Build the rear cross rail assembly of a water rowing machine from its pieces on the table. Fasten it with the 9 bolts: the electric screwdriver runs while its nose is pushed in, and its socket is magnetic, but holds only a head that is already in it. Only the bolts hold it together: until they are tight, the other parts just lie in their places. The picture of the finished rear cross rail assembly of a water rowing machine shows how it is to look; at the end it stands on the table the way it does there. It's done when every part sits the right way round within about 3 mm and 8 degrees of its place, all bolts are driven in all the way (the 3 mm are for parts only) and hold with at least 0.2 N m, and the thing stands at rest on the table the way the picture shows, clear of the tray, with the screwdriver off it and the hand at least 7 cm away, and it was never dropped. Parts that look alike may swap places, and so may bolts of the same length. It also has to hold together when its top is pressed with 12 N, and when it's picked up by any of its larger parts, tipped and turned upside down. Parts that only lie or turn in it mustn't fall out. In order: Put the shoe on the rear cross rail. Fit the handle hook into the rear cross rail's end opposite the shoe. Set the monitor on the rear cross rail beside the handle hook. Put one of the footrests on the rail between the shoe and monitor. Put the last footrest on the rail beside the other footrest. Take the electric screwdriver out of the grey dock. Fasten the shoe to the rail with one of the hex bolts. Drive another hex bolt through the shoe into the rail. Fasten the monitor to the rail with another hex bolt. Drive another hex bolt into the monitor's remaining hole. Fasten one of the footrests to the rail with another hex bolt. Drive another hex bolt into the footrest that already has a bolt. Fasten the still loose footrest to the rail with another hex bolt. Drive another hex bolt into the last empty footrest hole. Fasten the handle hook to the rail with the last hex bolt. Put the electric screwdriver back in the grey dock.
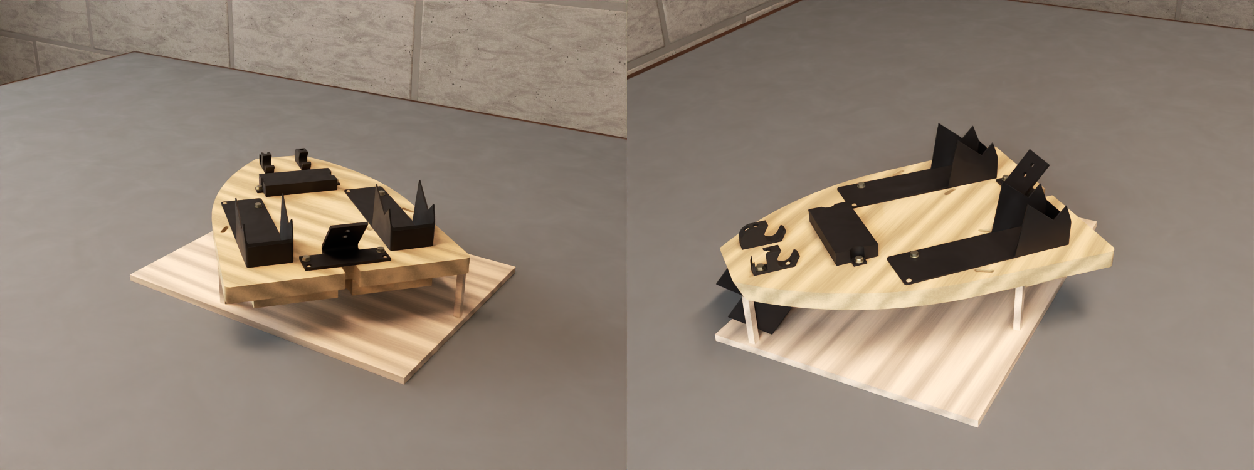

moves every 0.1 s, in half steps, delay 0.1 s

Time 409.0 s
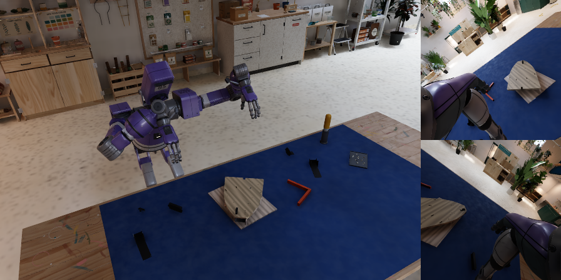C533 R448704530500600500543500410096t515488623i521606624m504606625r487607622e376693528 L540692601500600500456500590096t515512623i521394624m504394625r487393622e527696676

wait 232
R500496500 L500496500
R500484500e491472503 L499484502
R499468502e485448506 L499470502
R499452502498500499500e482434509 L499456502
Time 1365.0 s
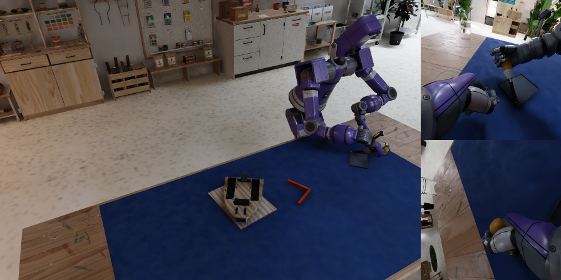C533 R741760606574516565524585452000t536563603i520536570m506534569r491532563e645743639 L716770638445574462428480566000t535435602i521458564m505460564r490462558e787730714

R491488508527484475500
R492488506527484475500
R492488506530484474500
R492490506529484476500
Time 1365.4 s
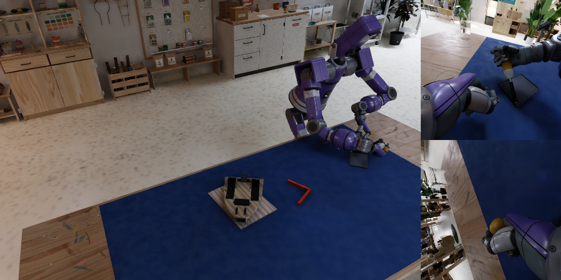C533 R740756607566490575543586473000t536563603i520536570m506534569r491532563e649741637 L716770638445574462427480566000t535435602i521458564m505460564r490462558e787730714

R492488504529482476500r499510491
R492490504527484475500
R492492504521488480500
R493496502514494488500
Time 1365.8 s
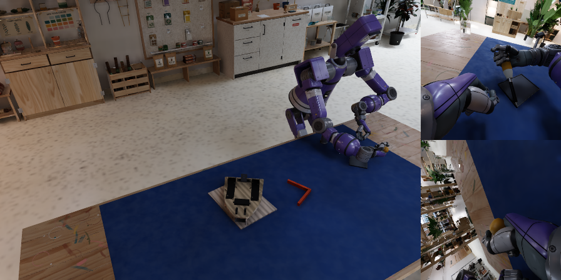C533 R738753608552466578559581496000t536563603i520536570m506534569r491532564e656737634 L716770638445574462427480566000t535435602i521458564m505460564r490462558e787730714

R499502502500502500500
R505508504486512512500
R507512504477520520500
R506514502474522521500
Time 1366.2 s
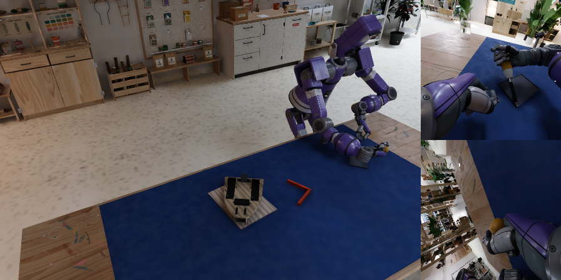C533 R738754608554471579556583492000t536563603i520536570m506534569r491532564e656737633 L716770638445574462428480566000t535435602i521458564m505460564r490462558e787730714

R506516500474522523500r499509490
R506516500474522523500
R504516499472524522500
R504514499472522522500
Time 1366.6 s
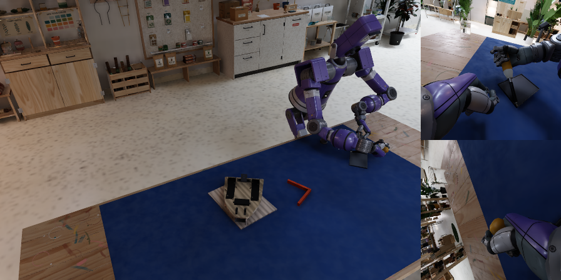C533 R740757607568496573539587469000t536563603i520536570m506534569r491532564e649741637 L716770638445574462428480566000t535435602i521458564m505460564r490462558e787730714

R503516497474522523500
R503516497474522523500
R503516497472522522500
R503516497472522522500
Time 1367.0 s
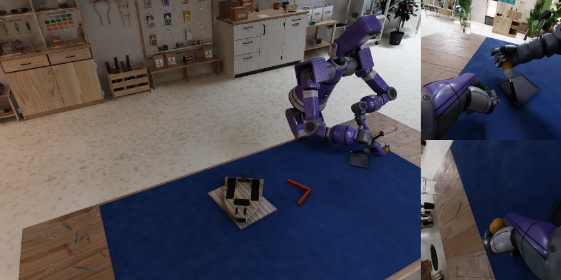C533 R741761606576521562519583448000t536563603i520536570m506534569r491532563e644742639 L716770638445574462428480566000t535435602i521458564m505460564r490462558e787730714

R502514494472522522500
R500514494472522522500
R498512493472522520500
R498512493472522520500
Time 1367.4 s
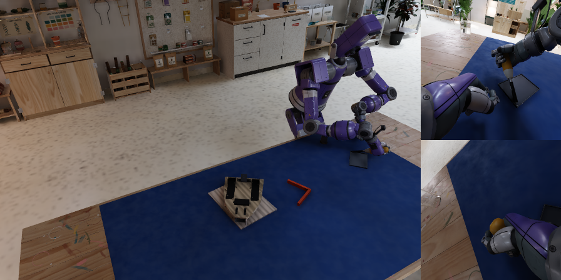C533 R742765604577545545498573431000t536563603i520536570m506534569r491532563e643743640 L716770638445574462428480566000t535435602i521458564m505460564r490462558e787730714

R499512491472522522500
R499512491472522522500
R497512491472520520500e513504504
R494512492472522522500m499511492
